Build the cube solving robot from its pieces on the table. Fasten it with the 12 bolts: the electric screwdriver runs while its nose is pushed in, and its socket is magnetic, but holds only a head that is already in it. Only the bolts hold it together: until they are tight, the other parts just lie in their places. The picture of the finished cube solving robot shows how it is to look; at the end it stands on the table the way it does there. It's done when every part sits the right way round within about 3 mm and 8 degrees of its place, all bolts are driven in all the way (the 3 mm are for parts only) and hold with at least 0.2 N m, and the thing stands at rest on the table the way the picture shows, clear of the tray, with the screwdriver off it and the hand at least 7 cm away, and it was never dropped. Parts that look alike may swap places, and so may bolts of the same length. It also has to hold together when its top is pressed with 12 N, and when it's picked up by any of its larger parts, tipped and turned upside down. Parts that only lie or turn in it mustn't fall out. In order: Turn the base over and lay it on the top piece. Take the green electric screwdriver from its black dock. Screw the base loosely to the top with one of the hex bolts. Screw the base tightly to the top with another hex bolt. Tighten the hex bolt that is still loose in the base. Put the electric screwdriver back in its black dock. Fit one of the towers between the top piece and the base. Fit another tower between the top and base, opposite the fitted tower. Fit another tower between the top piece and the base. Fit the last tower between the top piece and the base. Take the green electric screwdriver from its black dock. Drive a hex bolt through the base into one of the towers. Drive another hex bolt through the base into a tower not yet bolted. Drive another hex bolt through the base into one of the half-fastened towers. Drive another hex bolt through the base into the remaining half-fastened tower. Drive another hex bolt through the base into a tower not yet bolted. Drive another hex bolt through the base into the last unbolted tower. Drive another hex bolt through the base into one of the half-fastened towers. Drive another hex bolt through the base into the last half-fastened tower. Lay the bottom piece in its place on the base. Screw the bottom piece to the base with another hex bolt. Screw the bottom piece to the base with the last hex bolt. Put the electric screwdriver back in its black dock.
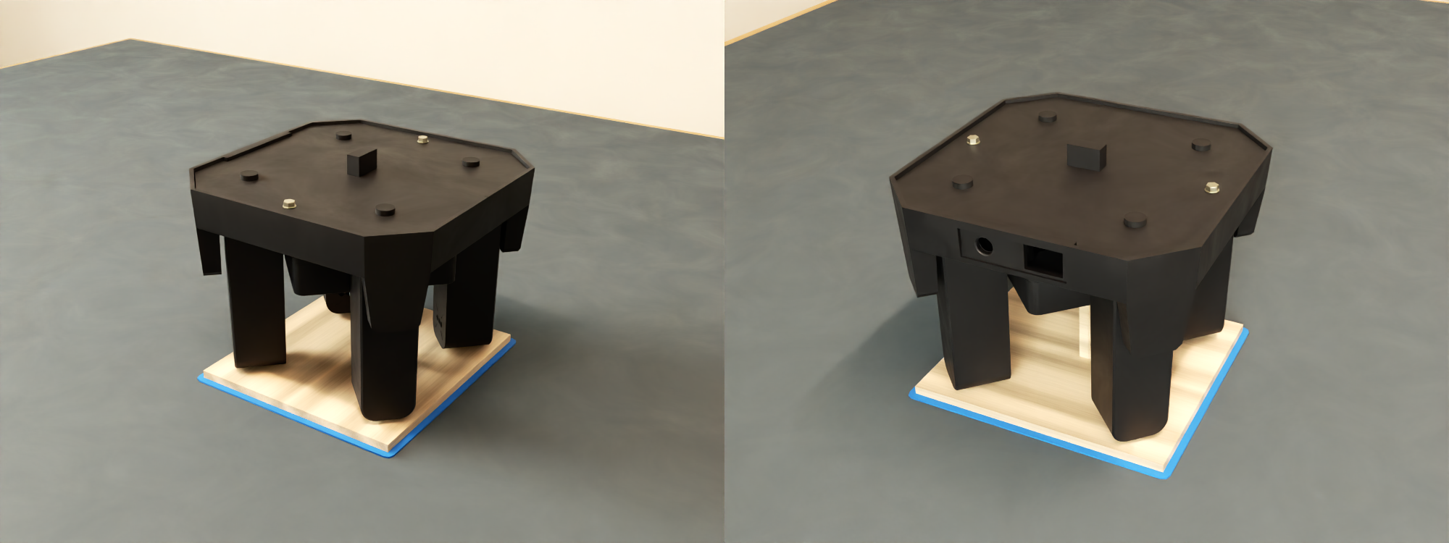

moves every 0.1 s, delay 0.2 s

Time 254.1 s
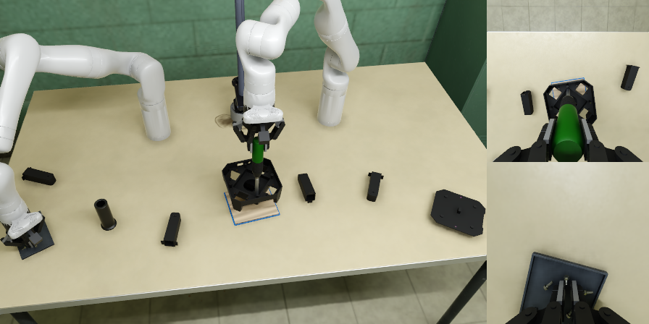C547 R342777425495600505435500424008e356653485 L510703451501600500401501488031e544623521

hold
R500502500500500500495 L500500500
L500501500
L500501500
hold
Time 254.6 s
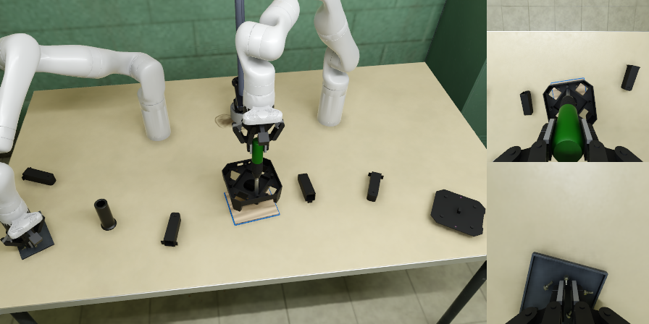C547 R342777425495600505435500424008e356653485 L510704451501600500401501488031e544623521

R500502501 L500500499
hold
hold
L500499500
hold
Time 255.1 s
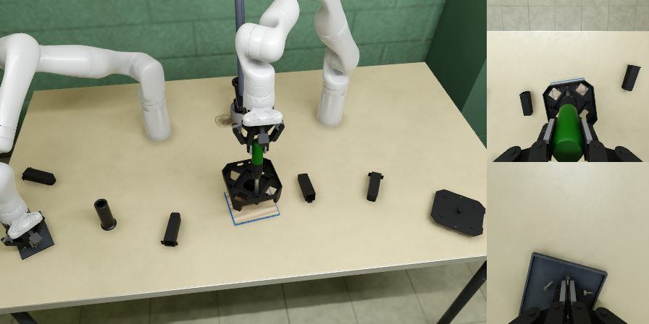C547 R341777425495600505435500424002e356653485 L510705451501600500401501488031e544624521

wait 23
R500499501
R500495501 L499500500
R501486500499500499500
R504477500498499499500e499489512 L500501501
R510469504497497497500 L500501501
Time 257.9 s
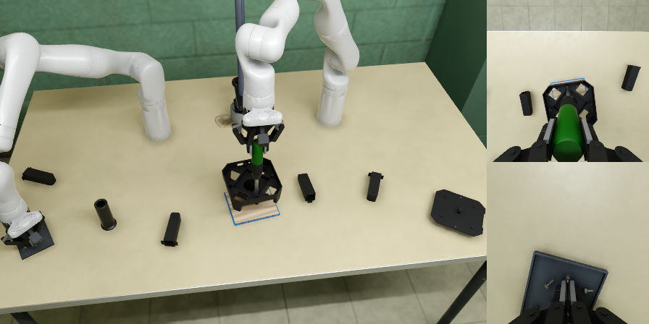C547 R342776425495600505435500424002e356653486 L509705451501600500401501488031e544624521

R517465509496495494500 L500502500
R525463512494492491500 L500503500
R533465516493490488500
R540468520492490487500
R542470521492490487500
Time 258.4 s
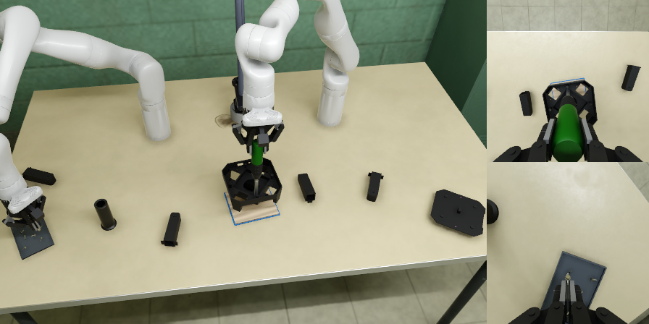C547 R351759429505600497443500418002e355642498 L509705451501600500401500488031e544623521

R545476522493490487500
R545481522494490487500
R547485523494490486500
R548488524494490485500
R548493525495490485500e480511527
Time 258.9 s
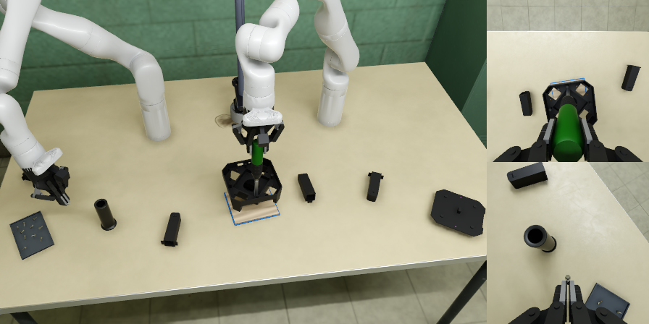C547 R373745441528595487459500409002e353633519 L509705451501600500401500488031e544623521

R549498525496489485500
R549502525496489485500
R548505524496490485500
R547512524497490485500
R548518523498490485500
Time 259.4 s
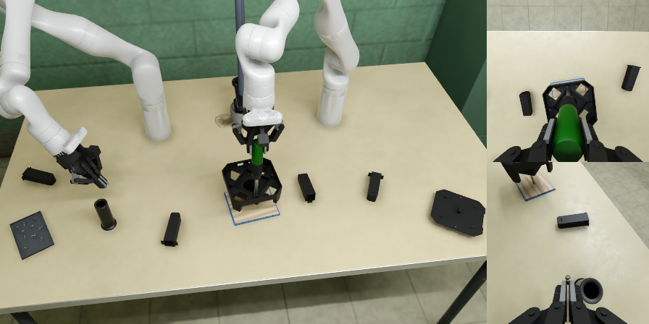C547 R399743454554583488477500403002e344638532 L509705451500600500401500488031e544623521

R547522524498490485500
R546524525498490485500
R543528523499490485500
R540532521500489485500
R532532518500491487500
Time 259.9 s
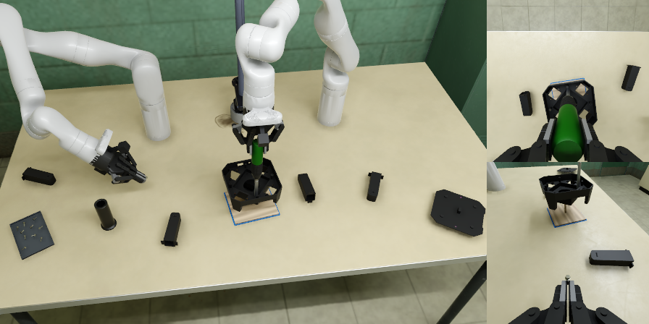C547 R424754468576565497496500400002e329658529 L510705451500600500401500488031e544623521

R526528515500492489500
R518522510500494492500
R511516506501496495500 L500503500
R504509503
hold
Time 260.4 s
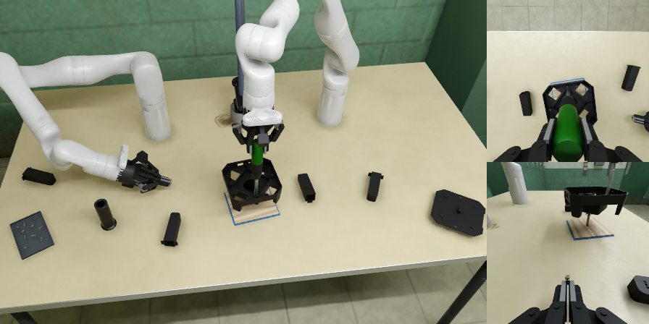C547 R438768476587548509511500401002e320690518 L509705451500600500401500488031e544623521

R500500500500500500500
R500500500
hold
hold
hold
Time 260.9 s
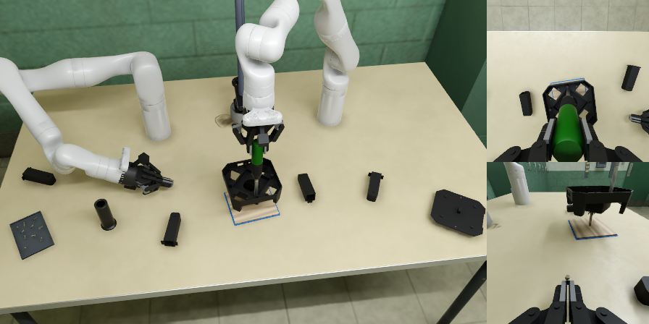C547 R439770476588547511512501401002e320694516 L509705451501600500401500488031e544623521

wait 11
L500502500
L501501500
L502501501
hold
hold
hold
L500501500
hold
hold
L500502500
hold
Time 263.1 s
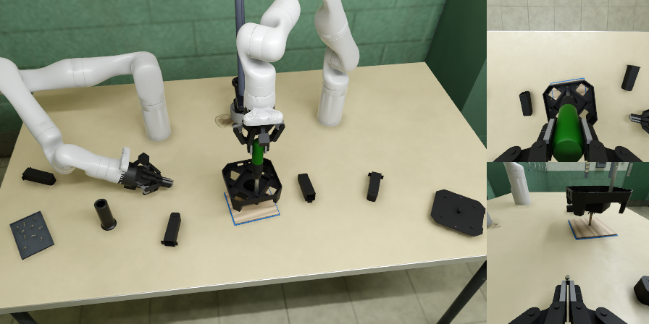C547 R439770476588547511512501401002e320694516 L510705451500600500401500488031e545623521

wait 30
L500501500
L500501501
L501501501
L501500501
hold
hold
hold
L500500499
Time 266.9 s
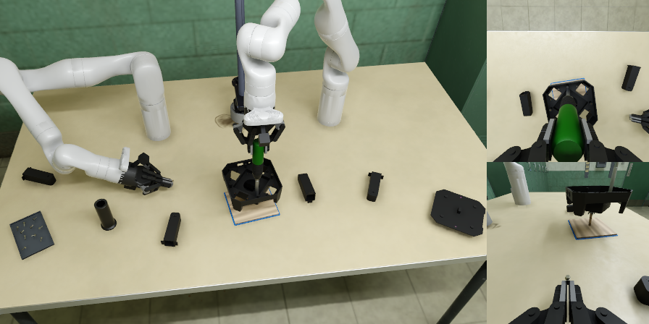C547 R439770476588547511512501401002e320694516 L510705451500600499401500488031e545623522

L500499499
hold
L500499501
L499499501
L498499502
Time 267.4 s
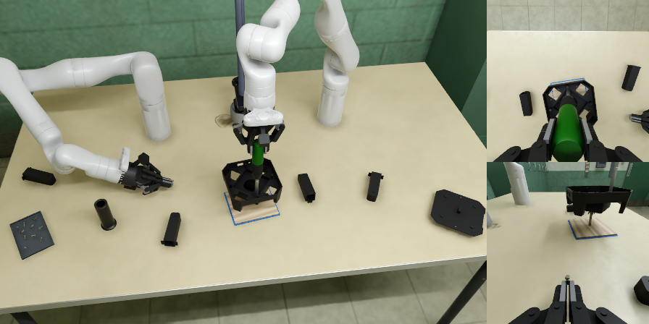C547 R439770476588547511512501401002e320694516 L510705451500600500401500488031e545623521

hold
hold
L500500500
hold
hold
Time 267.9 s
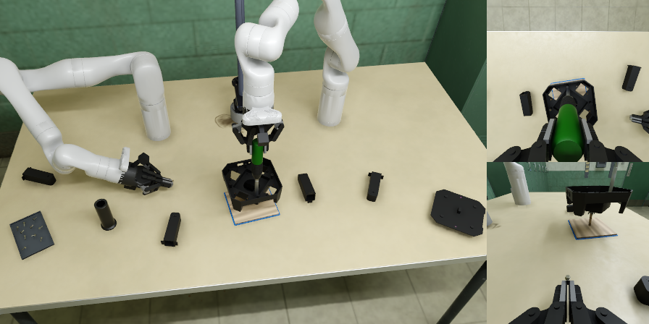C547 R439770476588547511512501401002e320694516 L510705451501600499401501488031e544623522

L500500500
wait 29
L500501500
L500502500
L500504500
L500505500
L500505500
hold
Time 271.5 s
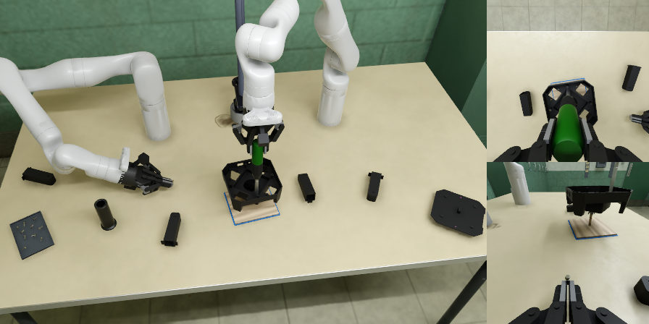C547 R439770476588547511512501401002e320694516 L510706451501600500401501488031e544623521

hold
L500505500
hold
hold
hold
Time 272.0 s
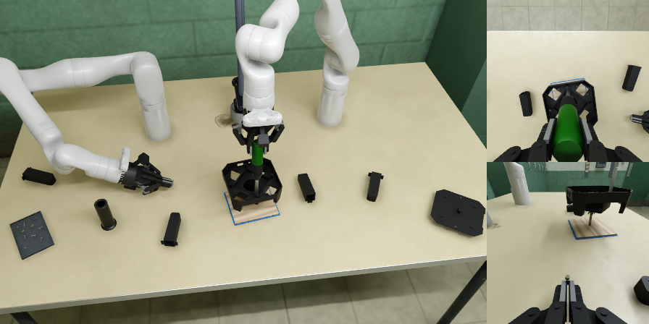C547 R439770476588547511512501401002e320694516 L510706451501600500401501488031e544623521

hold
hold
hold
hold
hold
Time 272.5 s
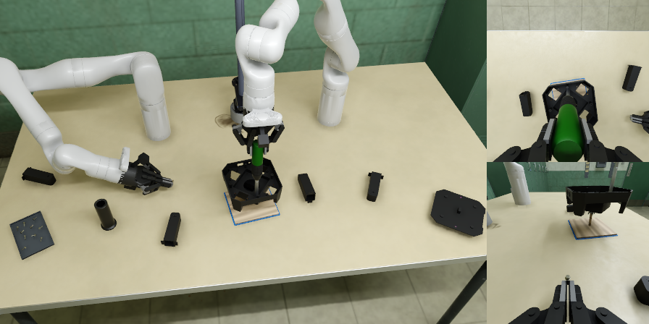C547 R439770476588547511512501401002e320694516 L510706451501600500401501488031e544623521

L500503500
L500502500
L500501500
L501500500
hold
